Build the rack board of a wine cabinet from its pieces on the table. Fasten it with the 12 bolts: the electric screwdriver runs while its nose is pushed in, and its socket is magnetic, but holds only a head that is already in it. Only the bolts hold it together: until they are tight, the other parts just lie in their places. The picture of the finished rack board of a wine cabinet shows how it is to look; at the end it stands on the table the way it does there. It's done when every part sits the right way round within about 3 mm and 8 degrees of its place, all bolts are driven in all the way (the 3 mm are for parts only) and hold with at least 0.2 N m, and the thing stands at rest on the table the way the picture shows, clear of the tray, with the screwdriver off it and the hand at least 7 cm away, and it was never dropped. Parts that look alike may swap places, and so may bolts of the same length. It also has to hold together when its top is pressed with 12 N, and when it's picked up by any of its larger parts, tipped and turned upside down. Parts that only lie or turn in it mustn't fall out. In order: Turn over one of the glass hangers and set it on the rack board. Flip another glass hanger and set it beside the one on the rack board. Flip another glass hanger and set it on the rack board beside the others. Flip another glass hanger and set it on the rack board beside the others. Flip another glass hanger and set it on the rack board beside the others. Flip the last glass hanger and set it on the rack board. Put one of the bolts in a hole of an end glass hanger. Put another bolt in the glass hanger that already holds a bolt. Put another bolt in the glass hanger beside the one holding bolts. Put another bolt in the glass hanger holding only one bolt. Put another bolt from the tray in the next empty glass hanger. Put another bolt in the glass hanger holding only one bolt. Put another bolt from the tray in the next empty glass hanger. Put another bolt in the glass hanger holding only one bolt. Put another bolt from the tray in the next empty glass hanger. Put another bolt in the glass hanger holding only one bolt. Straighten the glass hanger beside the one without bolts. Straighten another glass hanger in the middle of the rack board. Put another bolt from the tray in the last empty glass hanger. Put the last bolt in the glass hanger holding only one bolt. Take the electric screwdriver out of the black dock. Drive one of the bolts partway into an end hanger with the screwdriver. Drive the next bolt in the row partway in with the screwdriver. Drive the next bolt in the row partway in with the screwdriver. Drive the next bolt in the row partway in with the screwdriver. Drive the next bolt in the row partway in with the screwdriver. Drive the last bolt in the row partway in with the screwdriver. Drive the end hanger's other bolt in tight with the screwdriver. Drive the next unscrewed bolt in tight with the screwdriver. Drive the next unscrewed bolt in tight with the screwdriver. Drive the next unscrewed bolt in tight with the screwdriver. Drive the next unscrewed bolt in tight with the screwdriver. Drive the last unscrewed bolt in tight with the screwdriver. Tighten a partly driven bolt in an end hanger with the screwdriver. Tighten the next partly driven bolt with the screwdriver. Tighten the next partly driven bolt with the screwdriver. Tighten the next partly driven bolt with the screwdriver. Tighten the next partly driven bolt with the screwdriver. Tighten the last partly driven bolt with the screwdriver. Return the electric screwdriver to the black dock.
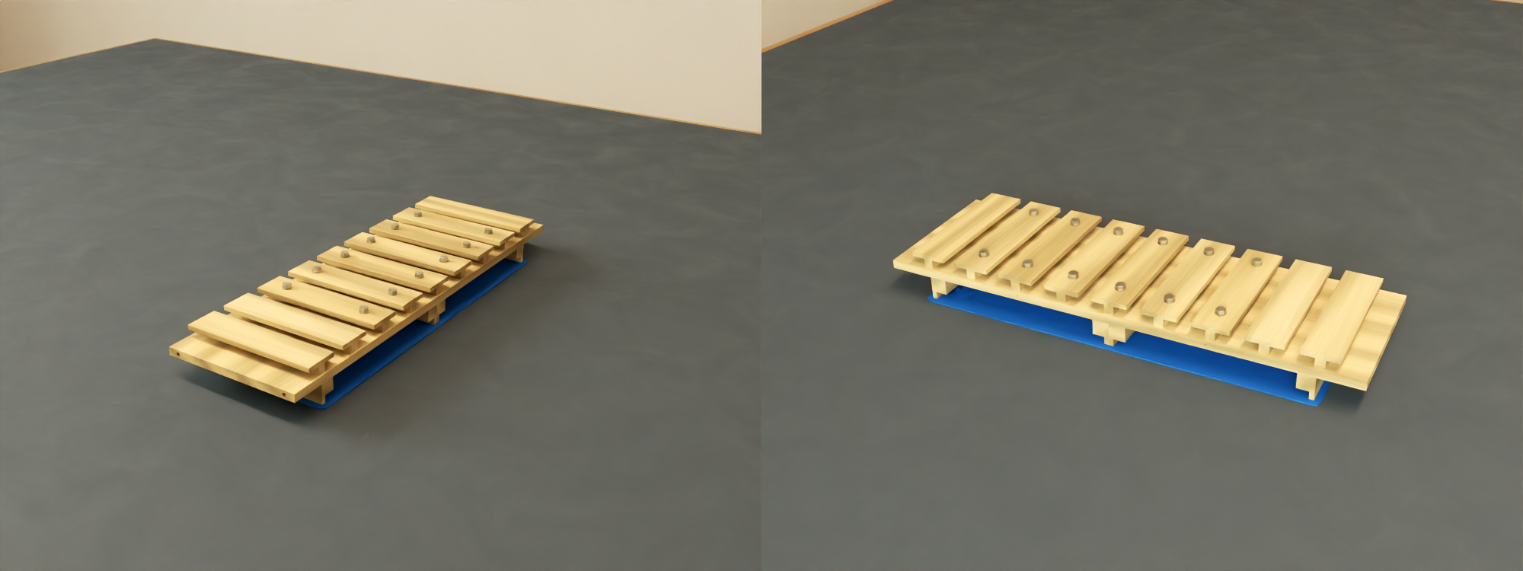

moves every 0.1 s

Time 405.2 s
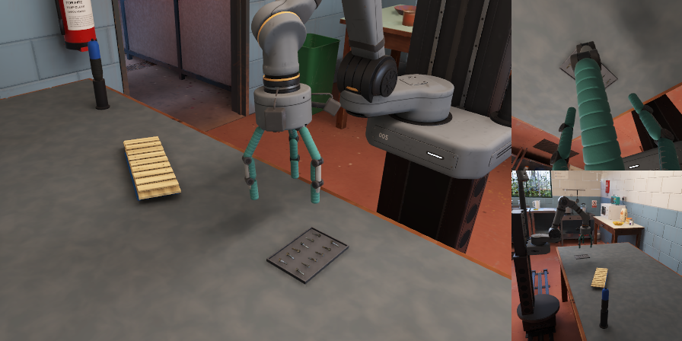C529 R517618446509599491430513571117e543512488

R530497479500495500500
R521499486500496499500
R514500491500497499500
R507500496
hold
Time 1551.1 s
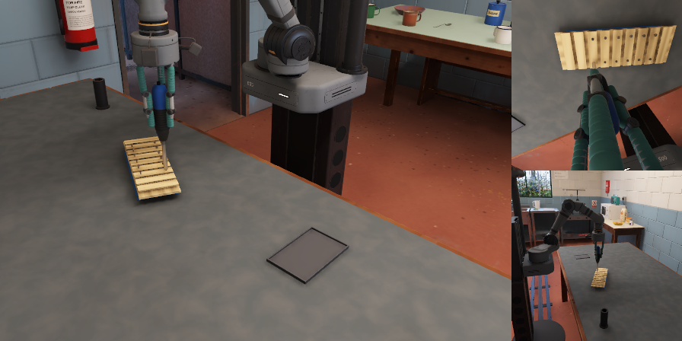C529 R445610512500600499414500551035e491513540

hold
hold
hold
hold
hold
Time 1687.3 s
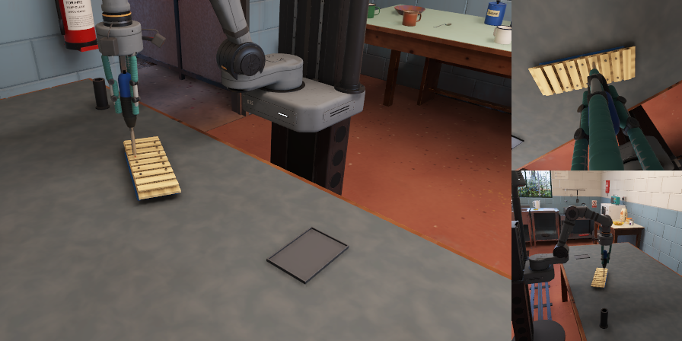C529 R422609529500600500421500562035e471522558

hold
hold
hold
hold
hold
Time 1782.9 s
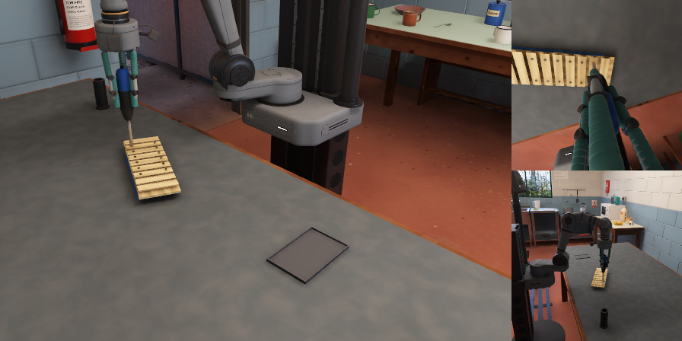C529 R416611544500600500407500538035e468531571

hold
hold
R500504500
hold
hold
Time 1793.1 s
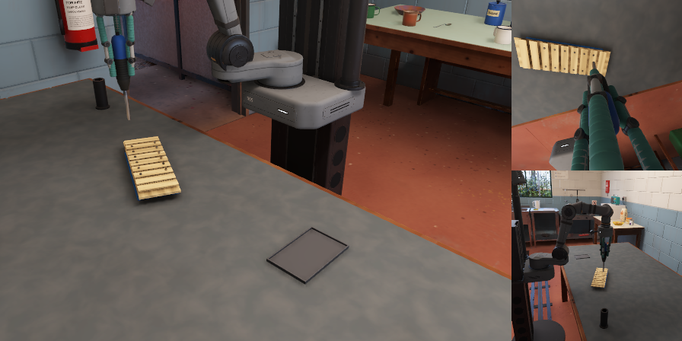C529 R417590543500600500405501532035e468518572

R512507486500501500500
R514507484
R515506484500501500500
R516506483500501500500
R516506482500501500500
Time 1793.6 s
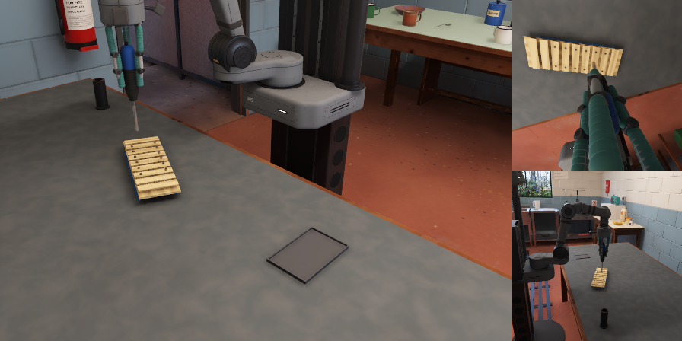C529 R424595535500600500406500533035e472517569

R515507482500501500500
R515508482500501500500
R514508482500501500500
R513507482500501500500
R513506481
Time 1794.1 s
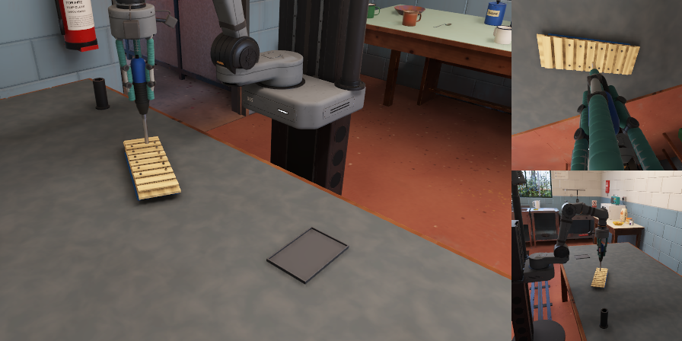C529 R432599525500600501406500535035e475517564

R513506481499501500500
R513507482
R514508483500501500500
R514508483500501500500
R514507483500501500500
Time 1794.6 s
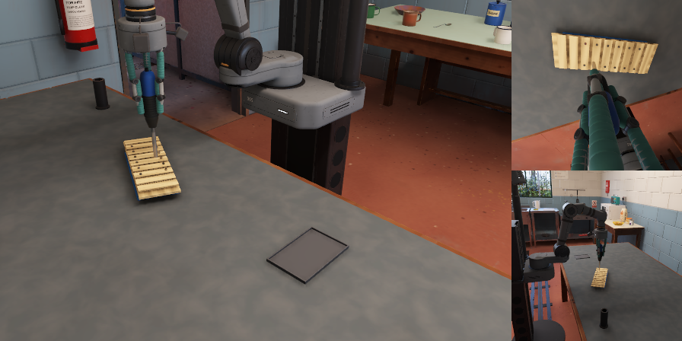C529 R439604515500600500407500537035e477518558

R511504487500501500500
R508502492
R504501496
hold
hold
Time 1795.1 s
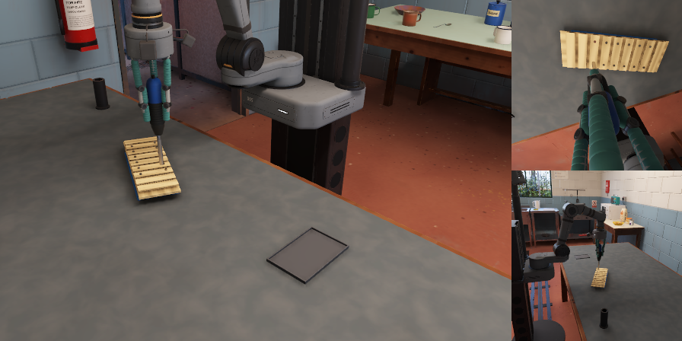C529 R442606511500600501407500538035e478518555

hold
hold
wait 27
R500499500500501500500
R501500501499505500500
R503502501499509500500
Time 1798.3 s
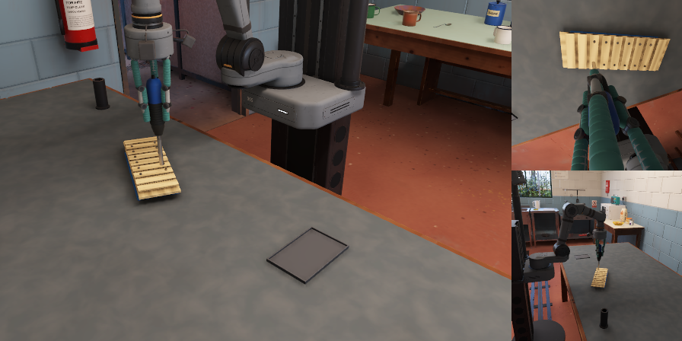C529 R442606511500600500410500543035e478518556

R505503502500514500500
R505504502500517500500
R504503502500516500500
R503502501500512500500
R502501501500506500500
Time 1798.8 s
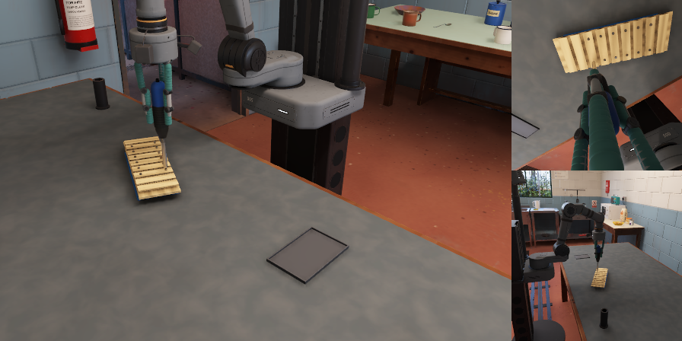C529 R444608512500600500423500564035e480518556

R501500500500502500500
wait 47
R500499501
hold
R500499501
hold
hold
hold
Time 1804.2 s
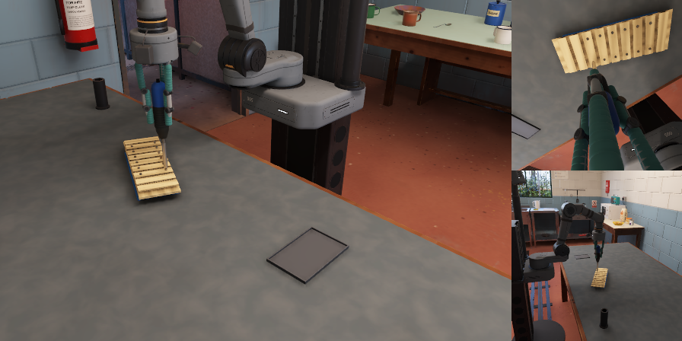C529 R444608512500600500424500564035e481518556

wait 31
R500500500
R500503500
R500504501
hold
hold
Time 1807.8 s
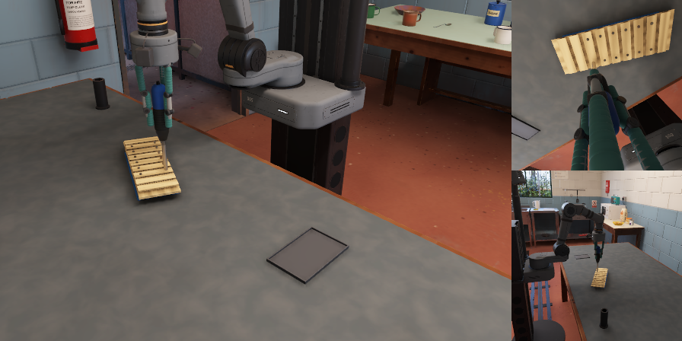C529 R444610512500600499424501564035e480518556

hold
R500499500
hold
hold
hold
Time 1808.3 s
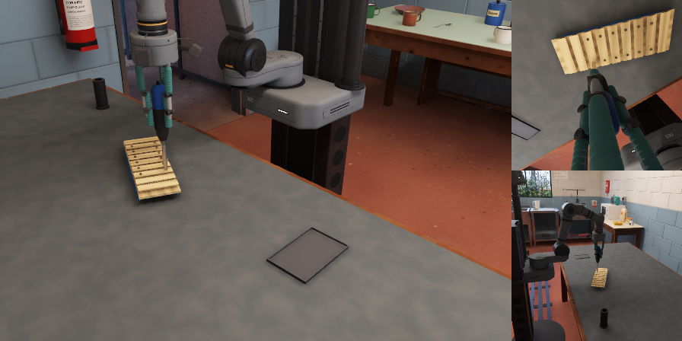C529 R444610512500600499424501564035e480518556

hold
hold
hold
hold
hold
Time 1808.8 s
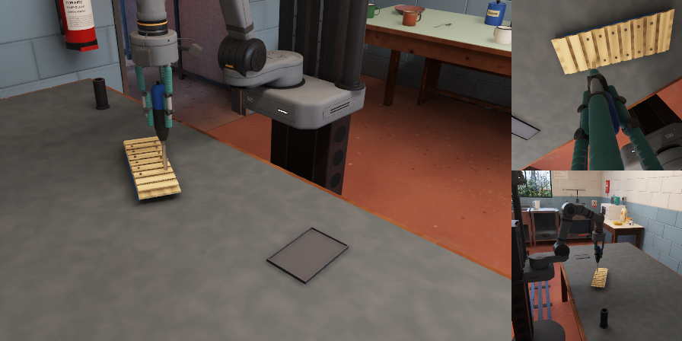C529 R444610512500600499424500564035e480518556

hold
hold
hold
hold
hold
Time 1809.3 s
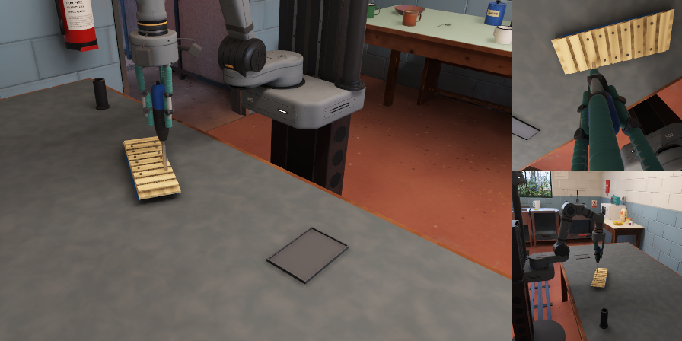C529 R444610512500600499424501564035e480518556

hold
hold
hold
hold
hold
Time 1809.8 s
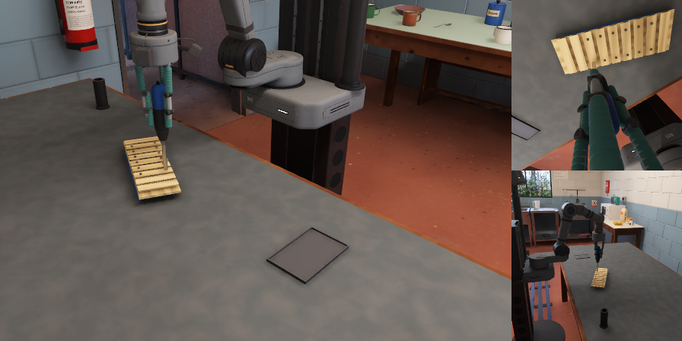C529 R444610512500600499424501564035e480518556

R500501500
R500504500
R500505500
R500504500
hold
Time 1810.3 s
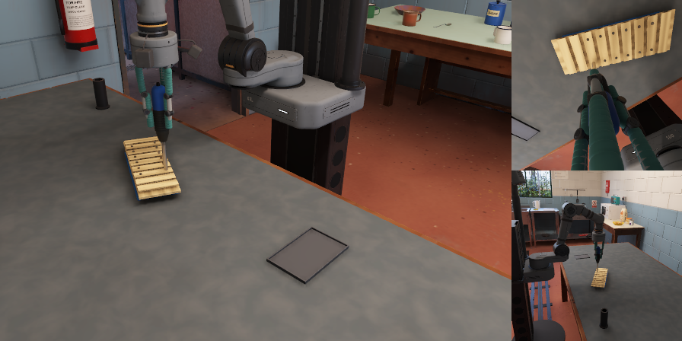C529 R444611512500600499424500564035e480518555

R500503500
R500504500
hold
hold
hold
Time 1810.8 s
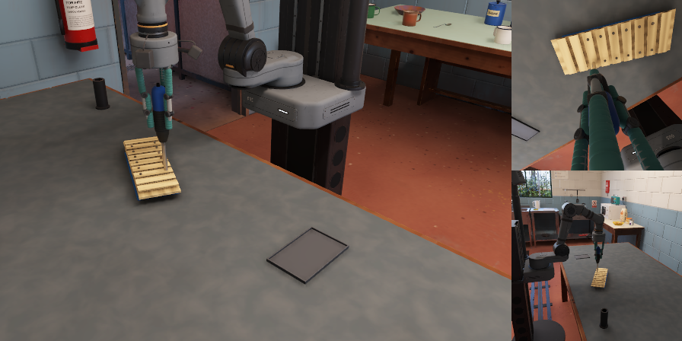C529 R444611512500600499423500564035e480518555

R500504500
hold
hold
hold
hold
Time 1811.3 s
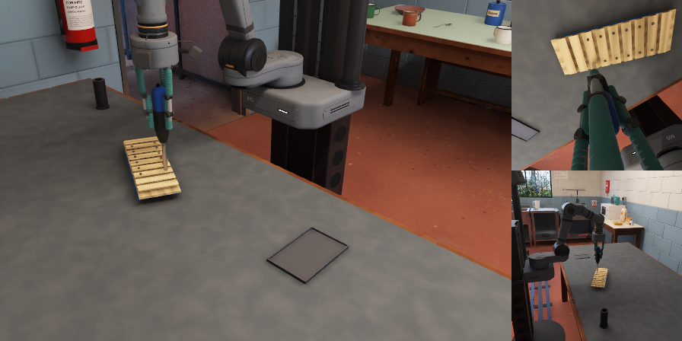C529 R444611512500600499423500564035e480518555

R500504500
hold
hold
hold
hold
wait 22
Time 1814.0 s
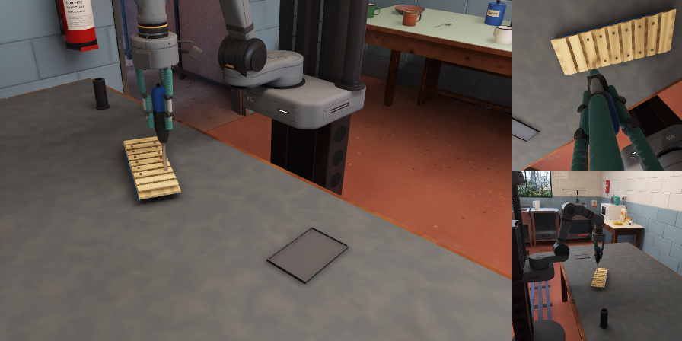C529 R444611512500600499423500564035e480518555

hold
hold
hold
hold
hold
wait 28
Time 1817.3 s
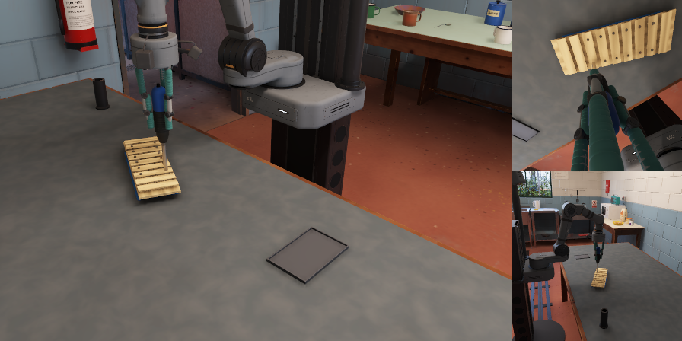C529 R444611512500600499423500564035e480518555

R500504500500496500500
R500501500500493500500
R501489500
R501477500501498499500
R501480500
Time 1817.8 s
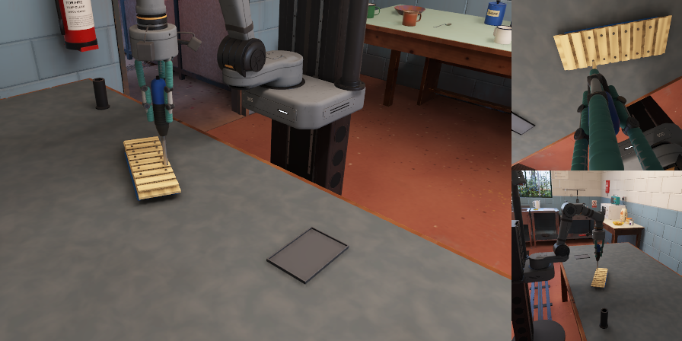C529 R445605512501600500419501559035e481518556

R500489501500500500500
R496498504500501500500
R493500507500502500500
R492502511500503500500
R491503514500504500500
